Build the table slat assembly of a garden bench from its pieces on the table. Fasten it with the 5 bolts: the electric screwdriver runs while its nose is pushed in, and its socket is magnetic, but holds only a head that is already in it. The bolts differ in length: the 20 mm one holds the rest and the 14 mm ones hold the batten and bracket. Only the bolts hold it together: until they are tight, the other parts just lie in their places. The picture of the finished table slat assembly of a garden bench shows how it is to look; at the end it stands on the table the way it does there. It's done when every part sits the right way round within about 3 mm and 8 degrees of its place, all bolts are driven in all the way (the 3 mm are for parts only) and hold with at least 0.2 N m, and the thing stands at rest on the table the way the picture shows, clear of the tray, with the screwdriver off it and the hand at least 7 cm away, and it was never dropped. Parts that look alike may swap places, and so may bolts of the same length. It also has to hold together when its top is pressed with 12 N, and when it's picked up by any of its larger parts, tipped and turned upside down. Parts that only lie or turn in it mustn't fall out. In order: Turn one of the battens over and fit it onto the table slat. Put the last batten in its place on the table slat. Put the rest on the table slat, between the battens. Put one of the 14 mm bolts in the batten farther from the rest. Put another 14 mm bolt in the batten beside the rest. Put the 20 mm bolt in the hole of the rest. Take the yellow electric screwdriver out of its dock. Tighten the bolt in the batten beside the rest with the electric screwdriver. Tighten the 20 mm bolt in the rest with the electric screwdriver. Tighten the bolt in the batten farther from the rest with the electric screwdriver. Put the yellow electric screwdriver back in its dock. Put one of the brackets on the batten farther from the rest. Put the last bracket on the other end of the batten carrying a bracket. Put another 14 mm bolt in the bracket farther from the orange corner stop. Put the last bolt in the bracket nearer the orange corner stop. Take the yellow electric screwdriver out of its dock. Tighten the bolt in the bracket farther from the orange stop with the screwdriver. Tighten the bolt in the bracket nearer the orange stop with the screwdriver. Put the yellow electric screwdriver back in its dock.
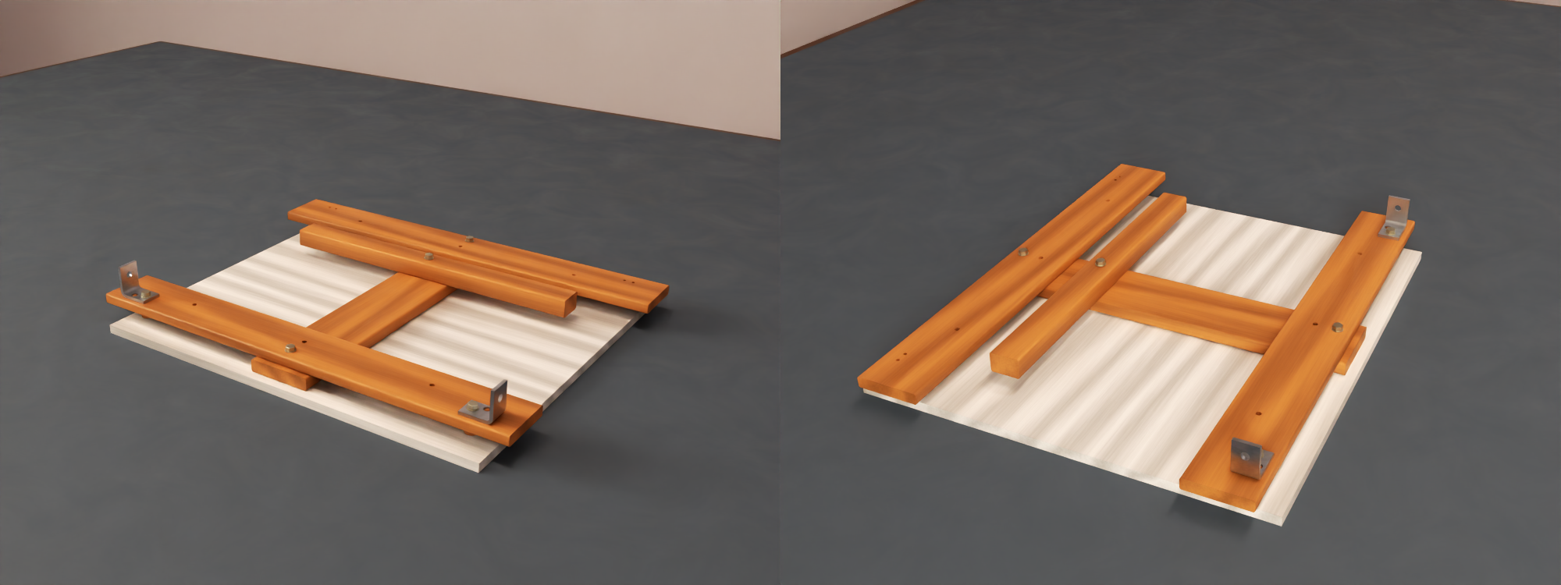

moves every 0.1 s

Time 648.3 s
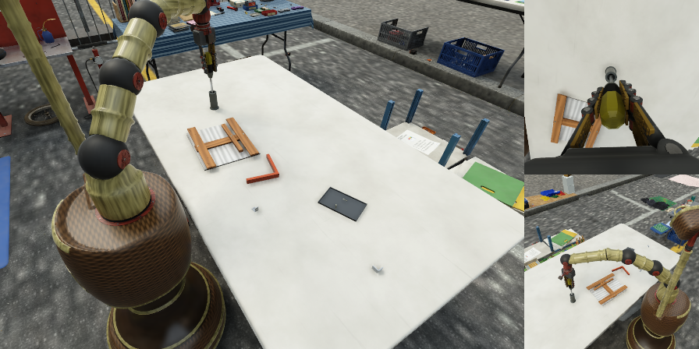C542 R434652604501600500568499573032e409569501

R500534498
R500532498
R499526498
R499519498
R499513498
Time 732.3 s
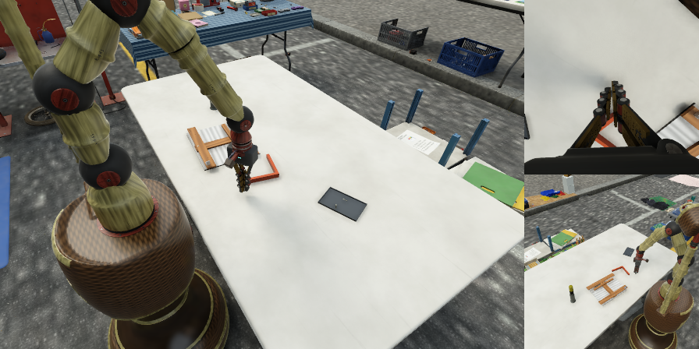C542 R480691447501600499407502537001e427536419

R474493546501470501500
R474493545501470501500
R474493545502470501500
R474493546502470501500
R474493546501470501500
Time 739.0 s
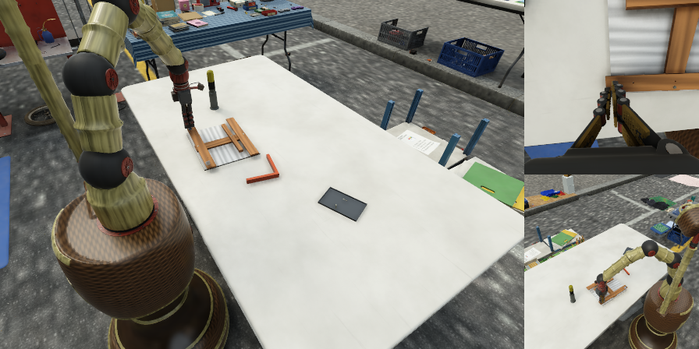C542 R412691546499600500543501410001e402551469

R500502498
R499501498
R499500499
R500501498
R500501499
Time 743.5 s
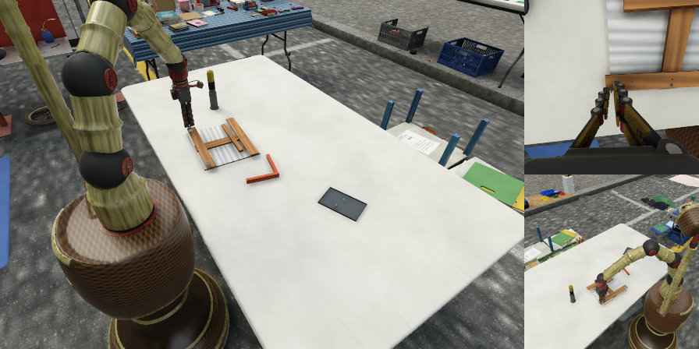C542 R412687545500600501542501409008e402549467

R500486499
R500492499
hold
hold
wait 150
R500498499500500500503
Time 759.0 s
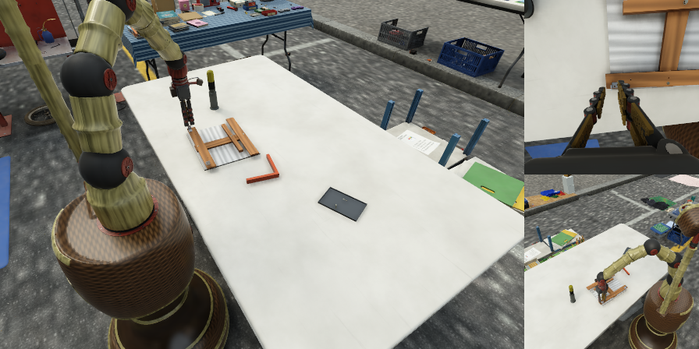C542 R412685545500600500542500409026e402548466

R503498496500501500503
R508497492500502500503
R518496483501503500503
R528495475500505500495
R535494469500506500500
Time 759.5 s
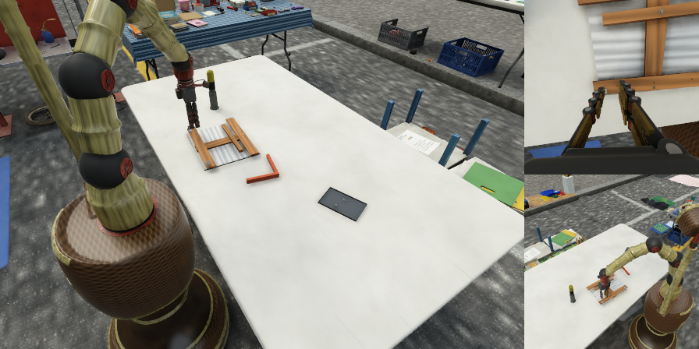C542 R421684538500600501537501407029e405546462

R538493467500507500500
R539494466500507500505
R540496466499507499500
R542498467499507499500
R544499469499508499500
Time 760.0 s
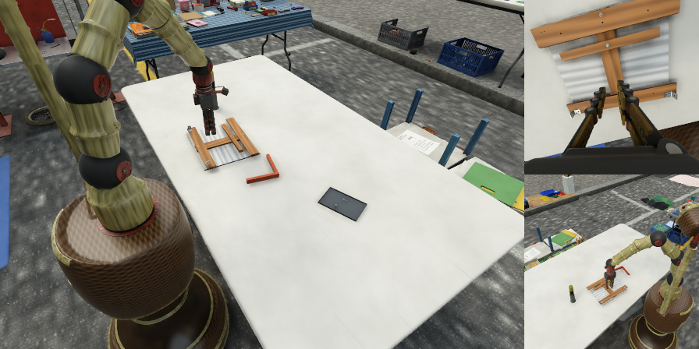C542 R443682521499600501525501403024e413541452

R544500470500508499500
R544500471500507499500
R544500470499507499500
R543500469499507499500
R543500469499507499500
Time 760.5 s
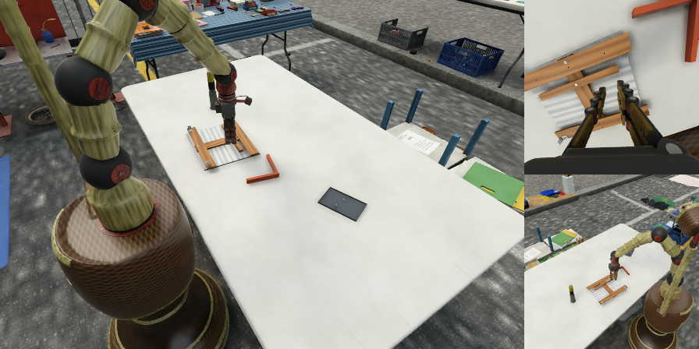C542 R466683506499600501511501401024e423541446

R543500469499508499500
R544500470500508499500
R544500470500507499500
R544499470499507499500
R544499470499507499500
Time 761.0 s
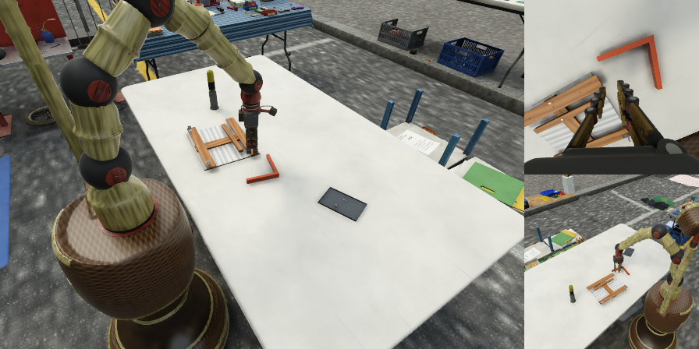C542 R489684491499600501497501400024e433543440

R544500471499507499500
R544500470500508499500
R544501470500508499500
R544501469499507499500
R544501469499507499500
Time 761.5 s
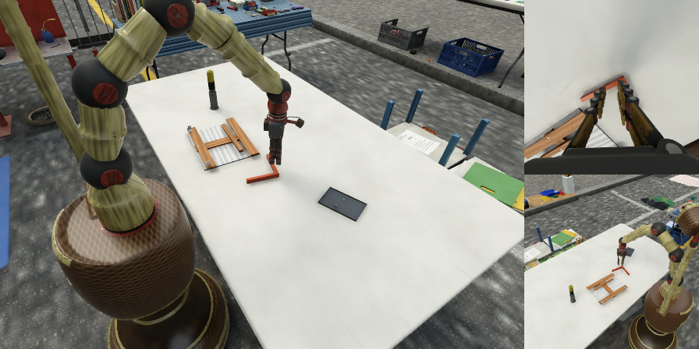C542 R512685476499600501484501401024e445546435

R544500470499507499500
R543500470500507499500
R543500471500508499500
R543500470499508499500
R543500470499507499500
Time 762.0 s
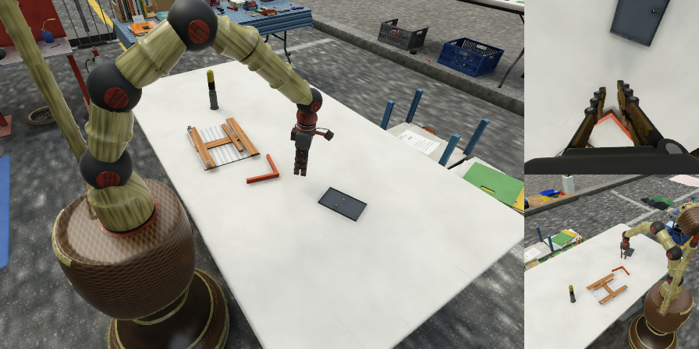C542 R535686461500600501471500404024e458552430

R543501470500507499500
R543501470500507499500
R544501470499507499500
R543500471499508499500
R542501471500508499500
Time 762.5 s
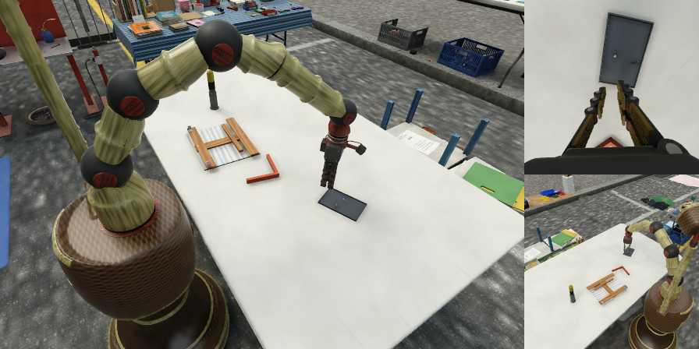C542 R559687446500600500458500409024e472562424

R541501472500507499500
R534504477500506499500
R523508484500504499500
R512508491499502498500
R503506498
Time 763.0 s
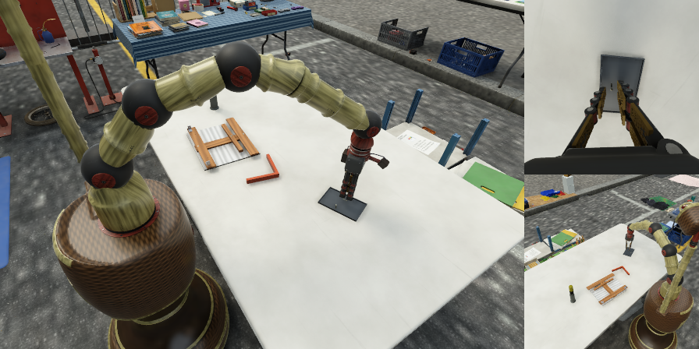C542 R573691436500600500451501413024e482572419

R499502501
R498500501500500500500
hold
hold
hold
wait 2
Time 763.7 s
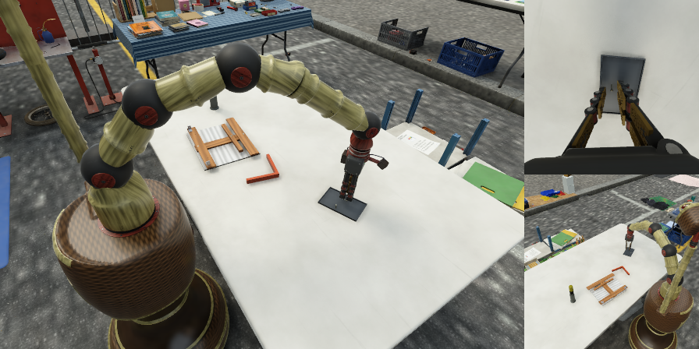C542 R573692437500600500451500413024e482572419

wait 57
R498498500500500500487
R498499500
R498500500500501500500
R498502500
R498503500500501499500
R498504500500501499500
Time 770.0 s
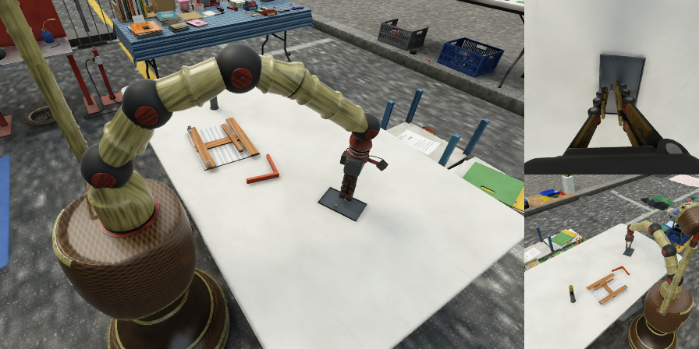C542 R572693437500600500450501413011e482573419

R498503501500502500500
R498503501500502500500
R499503501
R498503500500501500500
R498503500500502500500
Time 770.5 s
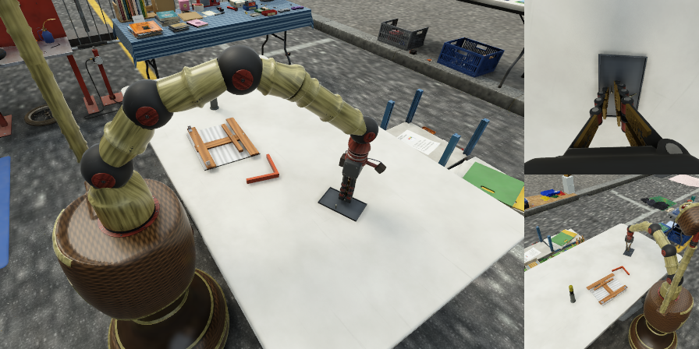C542 R572696437501600500448501415011e483574419

R498503500
R498503500
R498503501
R499503501
R499502500
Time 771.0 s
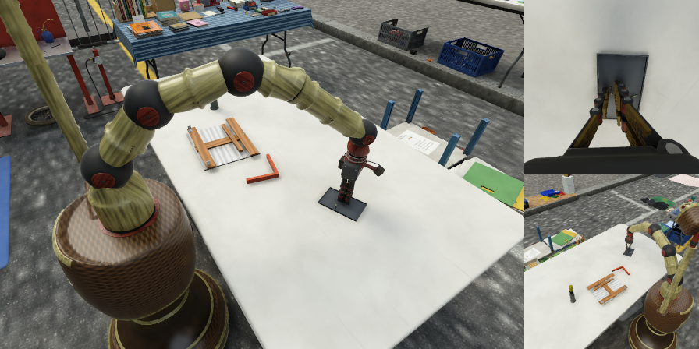C542 R572699437500600500447501415011e484575420

R499502500
R499498500
hold
hold
hold
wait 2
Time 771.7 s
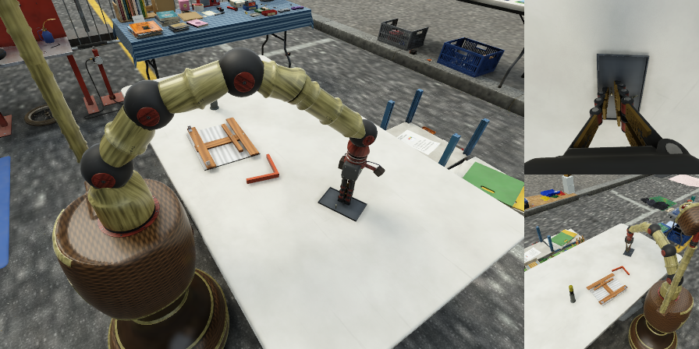C542 R572699437501600500447501415011e484575419

hold
hold
R498498500500501500496
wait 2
R499498500500500500504
hold
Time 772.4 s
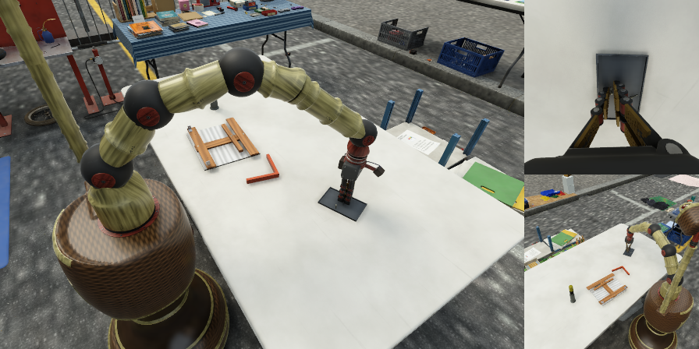C542 R572699437500600500446501416007e484575419

hold
hold
hold
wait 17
R498495501
R498491501500502499500
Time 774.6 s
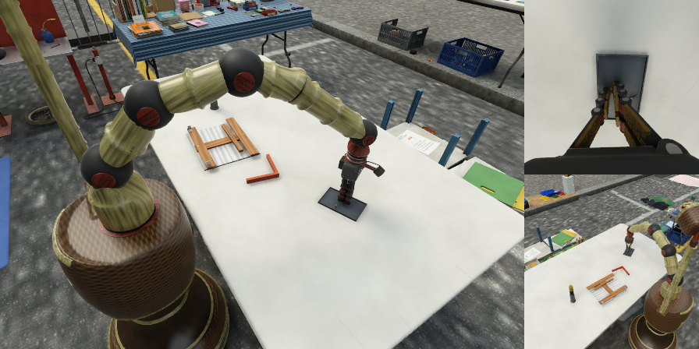C542 R572698437500600500446501416007e483575419

R494485504500509499500
R490482508500516500500
R486481512500524500500
R483484513500529501500
R481486514500532501500
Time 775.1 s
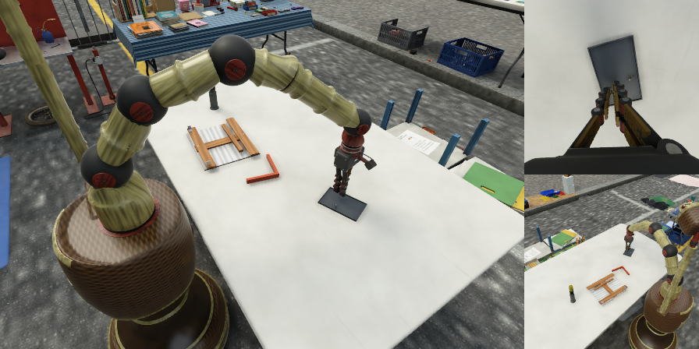C542 R567691441501600500422501438007e478568421

R480487515500532501500
R479490516500533500500
R478494516500533500500
R477497517500533500500
R477498518500533501500
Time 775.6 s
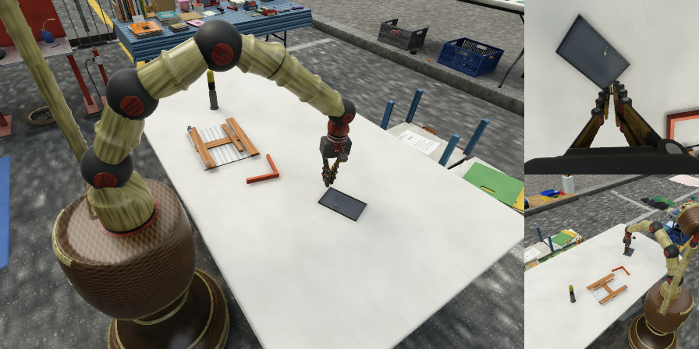C542 R556688450501600500400501493007e471561425

R478498518500534501500
R478498518500534500500
R477498517500533500500
R477498516500533500500
R478498516501534501500
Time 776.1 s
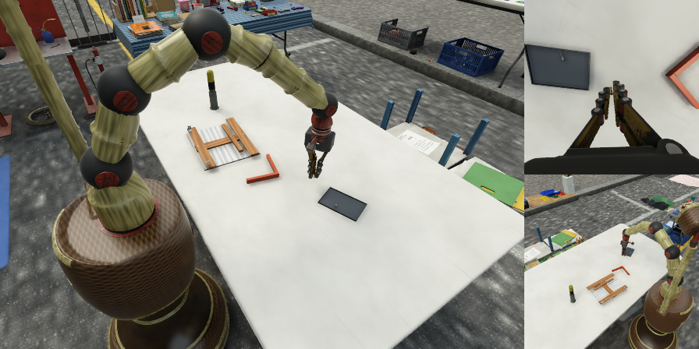C542 R545687459501600499414501551007e464557429

R478499516501534501500
R478499516500533500500
R477499517500533500500
R477498517500533500500
R477498516500534500500
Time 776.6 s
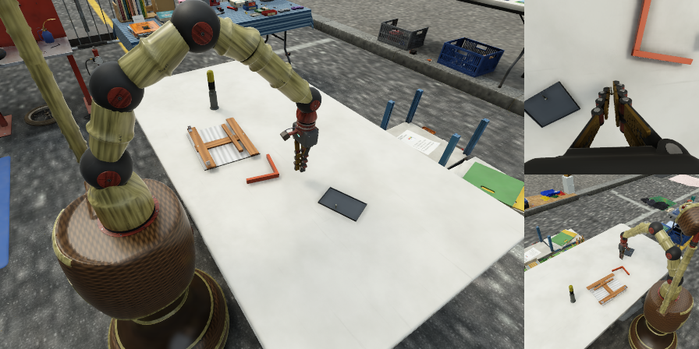C542 R533688468500600499459501591007e458554433

R478498516501534500500
R478498516501533501500
R478498516501533501500
R478499516500534500500
R478499517500534500500
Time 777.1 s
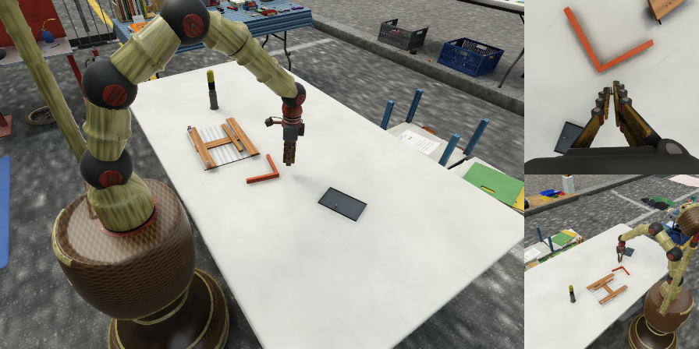C542 R522688476500600499519501598007e452551436

R478498517500533500500
R478498516501533501500
R479499516501533500500
R480499515501531500500
R480501513500528500500
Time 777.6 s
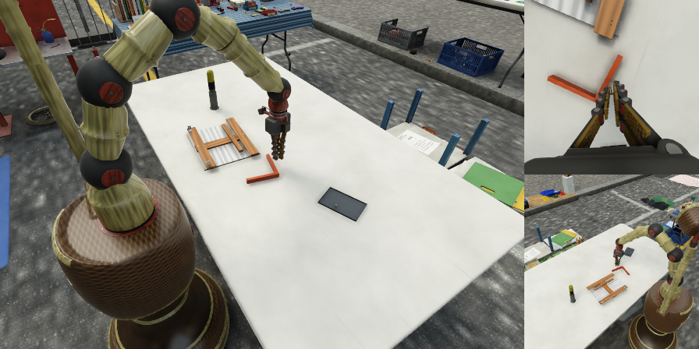C542 R511688485500600500571501571007e446549440

R486506509500521501500
R492510505501513501500
R497509501501506500500
R499505499
R499501499
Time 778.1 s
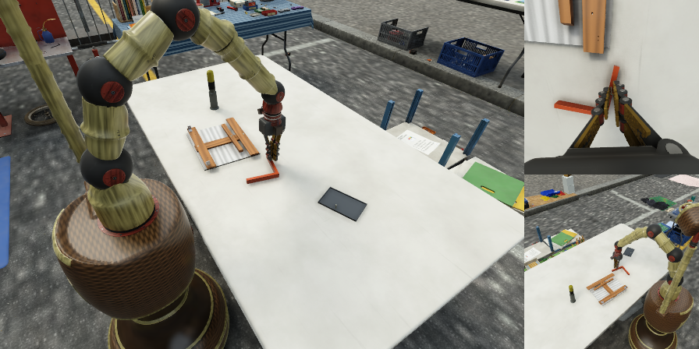C542 R507692488499600500584501554007e446551442

hold
hold
hold
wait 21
R500499499500502500500
R500501499500504500500
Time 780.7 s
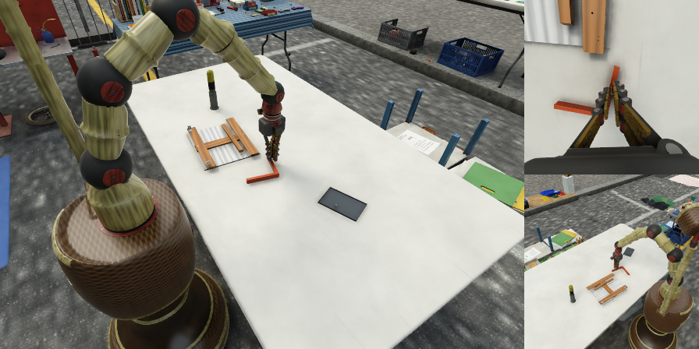C542 R507692488499600500585501553007e446551442

R501502499500505500500
R501503498500505500500
R501502498500504500500
R500502499
R499501499
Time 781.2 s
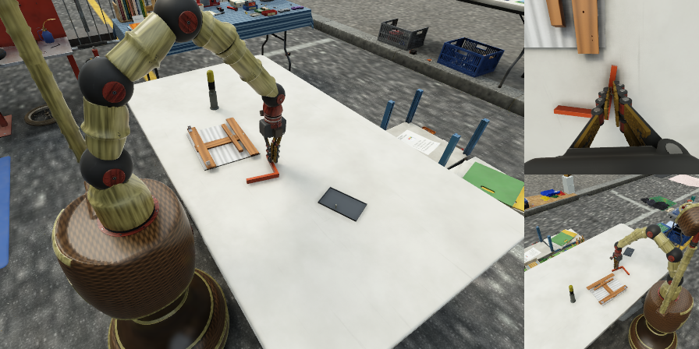C542 R507694488499600500588501547007e447552443

R499501499
R500498499
hold
hold
R499499498
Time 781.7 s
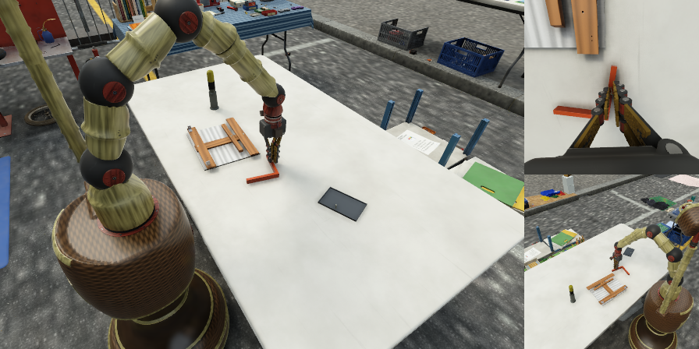C542 R507695488499600500588501547007e447552443

hold
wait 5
R500498499500500500515
R500498499500500500506
hold
hold
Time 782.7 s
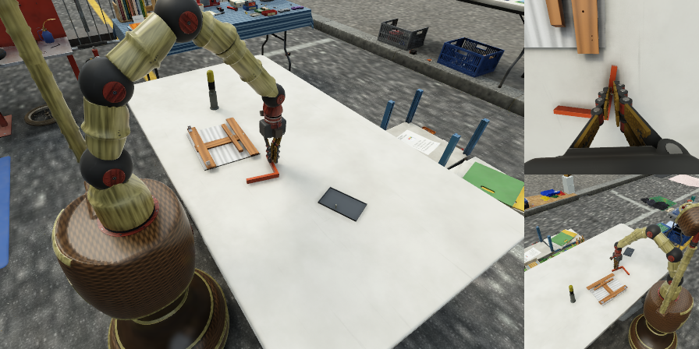C542 R507694488499600500588501547011e447552443

R499498499501500500500
R499498499502499500500
R500498498504498501500
R500497497507497504500
R500496497511495507500
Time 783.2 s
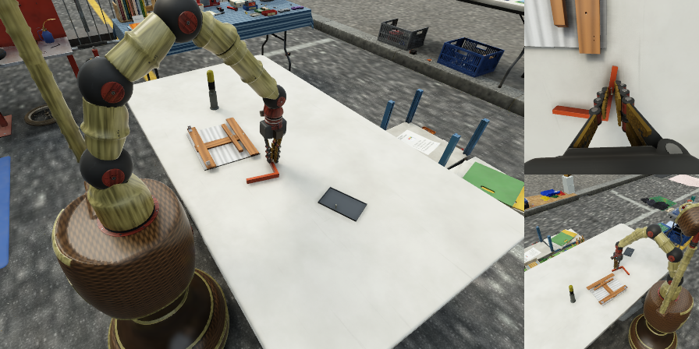C542 R507694488497600505587500549013e448552441

R501496496515495509500
R501497496519497511500
R501498496522499513500
R502499496523500514500
R502499496524500515500
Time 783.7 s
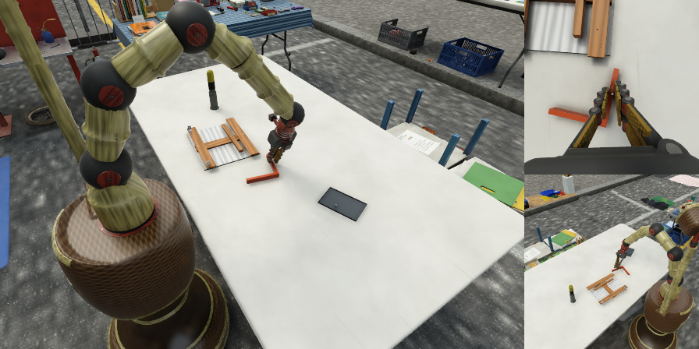C542 R508694486476590536584501553013e457556431

R502499497524500515500
R502499496524500515500
R501500496524500514500
R500501496524500515500
R500501497524500515500
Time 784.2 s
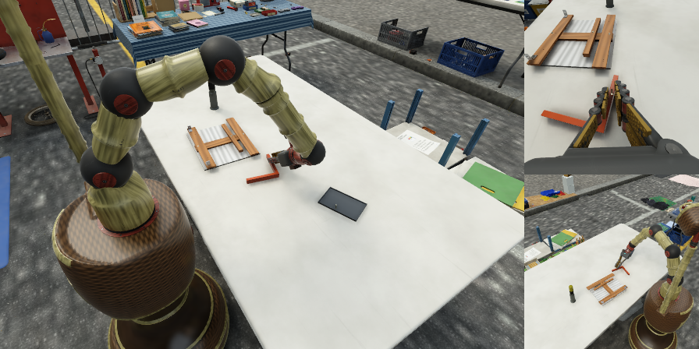C542 R509695484456559568584501554013e475572422

R501501497523501514500
R500501497521501512500
R499500498515500509500
R498500499509500506500
hold
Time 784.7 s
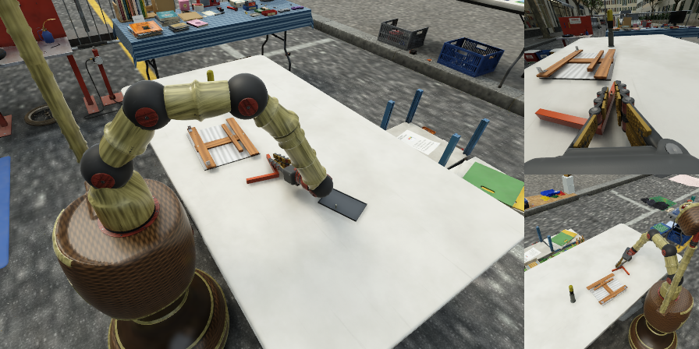C542 R510696483448527581584500554013e486590418

hold
R499498501501500500500
hold
R499499500
hold
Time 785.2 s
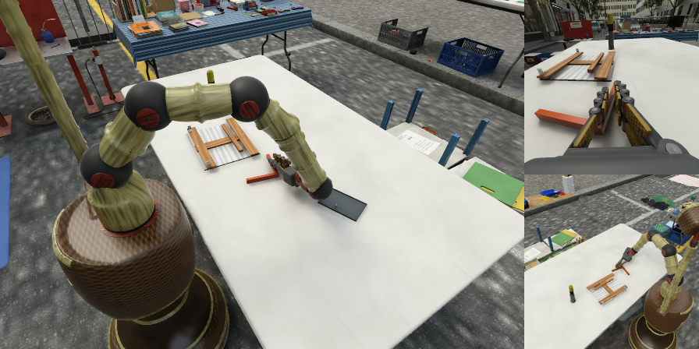C542 R510696483448525581584500554013e487591417

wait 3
R499499501
R499500501
R498501501
R499501500
R499501500
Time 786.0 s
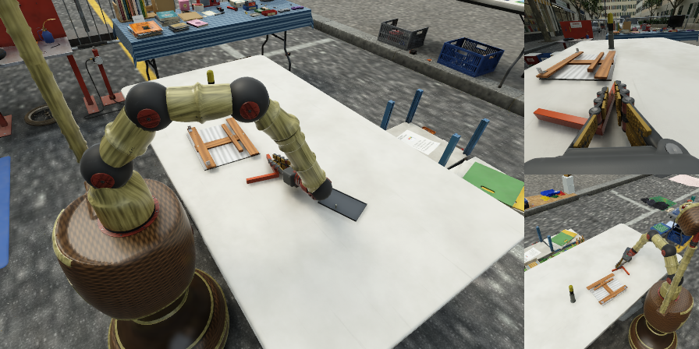C542 R510697484448525581584500554013e487592418

R499498500
hold
hold
hold
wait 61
R500499500
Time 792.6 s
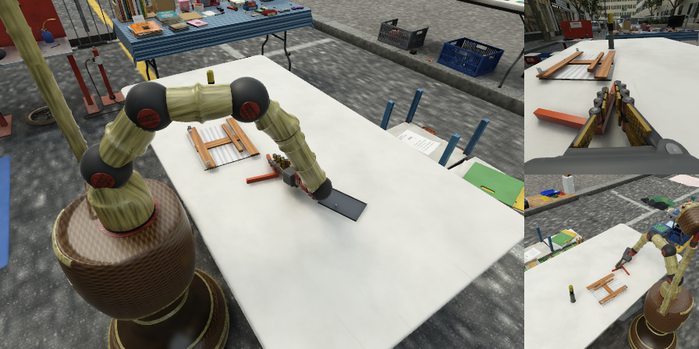C542 R510697484448525581584500554013e487592418

hold
R500499500500500500487
hold
hold
hold
hold
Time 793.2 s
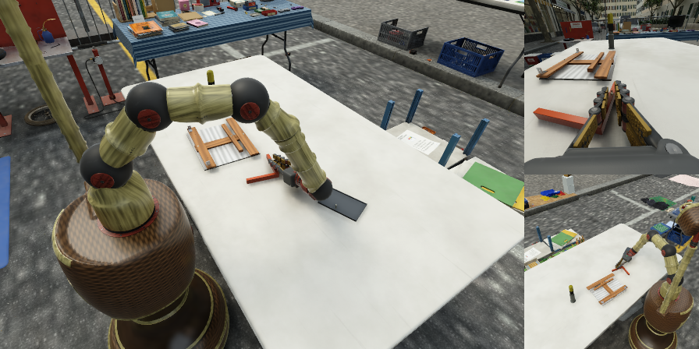C542 R510697484447525581584501554013e487592418

hold
R500498500
hold
hold
hold
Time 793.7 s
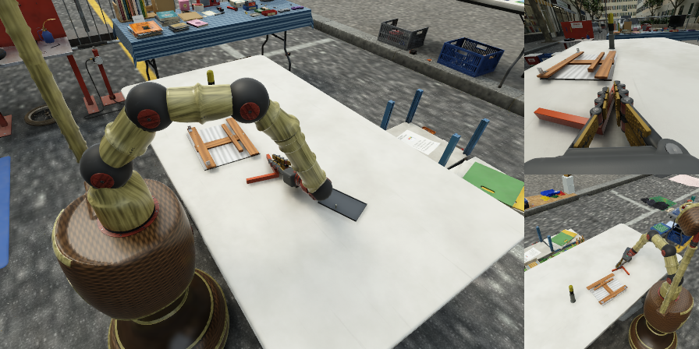C542 R510697484447525581584500554006e487592418

hold
R498497500
R498495500
R496491503498497499500
R492488506497491498500
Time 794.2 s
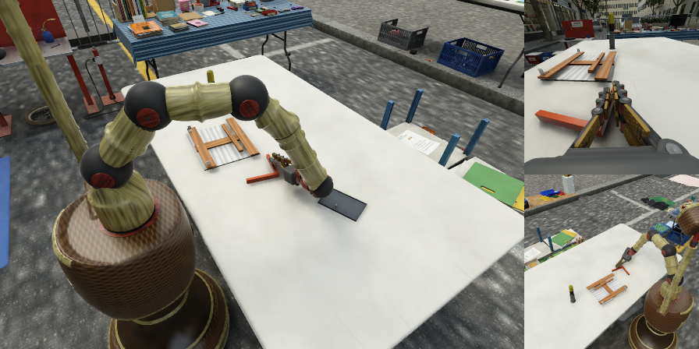C542 R510695484445527579582501557006e486591418

R485487513495483495500
R476489519493476493500
R474489523491471491500
R475491524491469490500
R475492524493469489500
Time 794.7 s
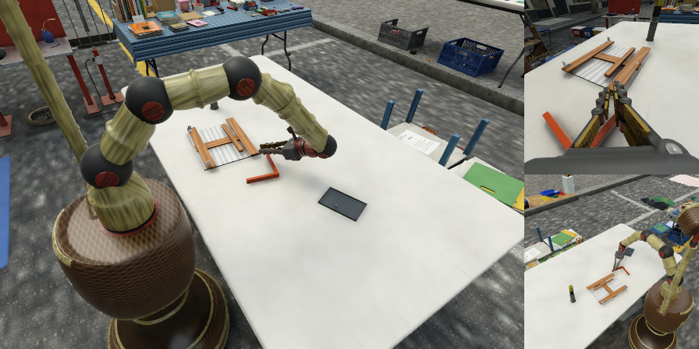C542 R499690495422545543548500588006e482586435

R475492524495469489500
R474491523496469488500
R475491523498469488500
R476491523499469488500
R477491522500469488500
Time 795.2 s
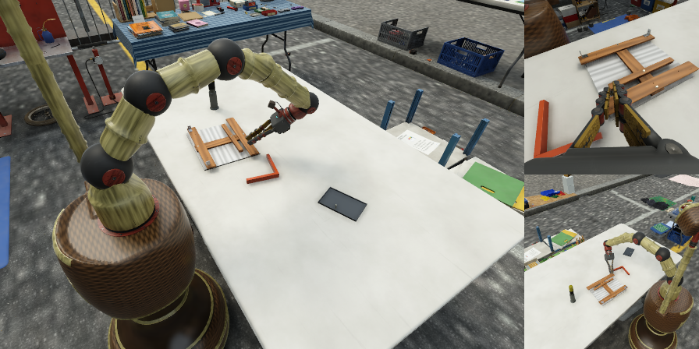C542 R486686508423563495494500600006e470582457

R477491522502469487500
R477491523504469487500
R477491523505469488500
R476492523505469489500
R475493521507470490500
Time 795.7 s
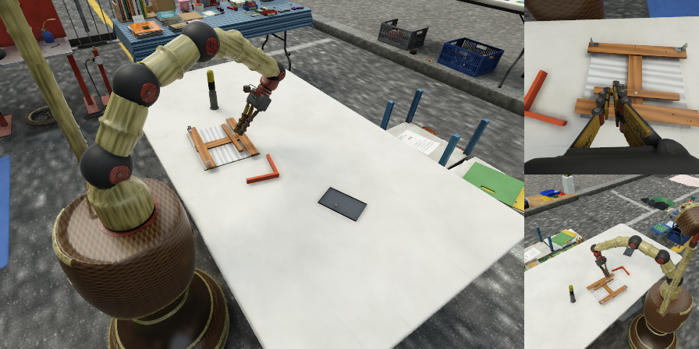C542 R473682521451579464441500581006e452576472

R471494518508470491500
R468495515510469491500
R465496513511469492500
R464498511511469494500
R464499510512470495500
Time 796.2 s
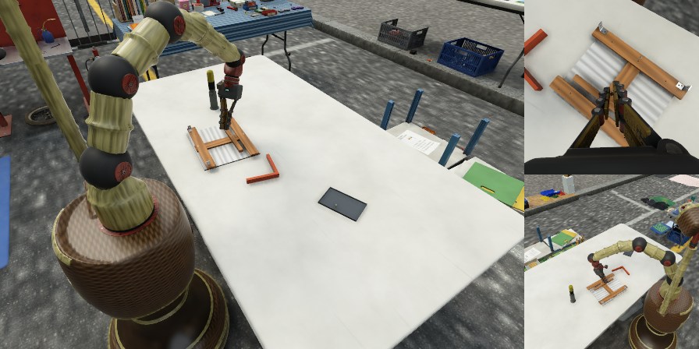C542 R455682529485591461407500536006e429564474

R464499510512470497500
R464499509513470498500
R465499509513469500500
R466500508513469501500
R467500509512470502500
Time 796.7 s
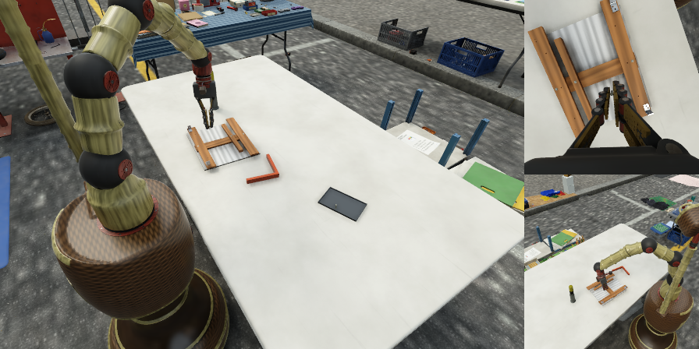C542 R437682534504598481402500481006e412553466

R467501509512470504500
R468501509512470506500
R469500510512470507500
R471501510511470507500
R472502510509471508500
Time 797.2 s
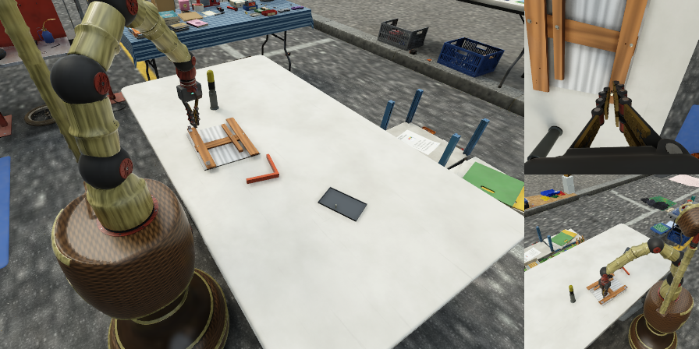C542 R420684539499600502427500432006e405548459

R477505508507477508500
R485509506505485506500
R493510502503492504500
R498506500
R499502499
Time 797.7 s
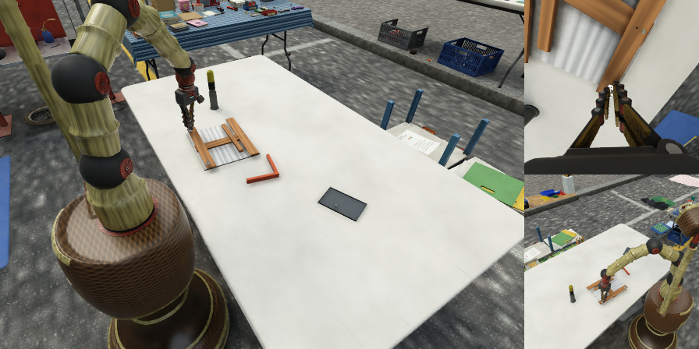C542 R415688541490599506442500419006e406550460

hold
hold
hold
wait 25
R501499499500500499500
R501501499
